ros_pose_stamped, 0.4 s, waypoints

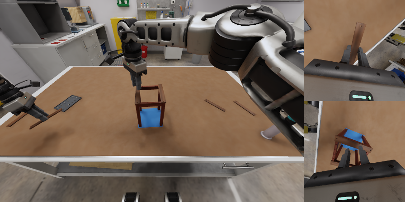R 508 69 248, 0 0 -100, 79 61 0, 27. L 415 510 132, -4 -31 -95, -78 -58 22, 22. Base. Head 0 44. Camera 122 0 521, 72 0 -70, 0 -100 0
right_pose: {position: {x: 0.5076, y: 0.0695, z: 0.2481}, orientation: {x: -0.442, y: -0.897, z: 0.002, w: 0.001}}
right_gripper: {position: 0.0269}
left_pose: {position: {x: 0.4151, y: 0.5097, z: 0.1321}, orientation: {x: 0.887, y: -0.433, z: 0.048, w: 0.150}}
left_gripper: {position: 0.0219}
base: {forward: 0.0000, left: 0.0000, turn_left: 0.000}
head: {pan: -0.001, tilt: 0.770}

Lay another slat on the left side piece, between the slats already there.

right_pose: {position: {x: 0.5084, y: 0.0583, z: 0.2478}, orientation: {x: -0.646, y: -0.763, z: -0.005, w: -0.002}}
right_gripper: {position: 0.0319}
left_pose: {position: {x: 0.4149, y: 0.4289, z: 0.1900}, orientation: {x: 0.846, y: -0.464, z: 0.077, w: 0.252}}
left_gripper: {position: 0.0188}
base: {forward: -0.0002, left: 0.0000, turn_left: 0.000}
head: {pan: -0.001, tilt: 0.769}
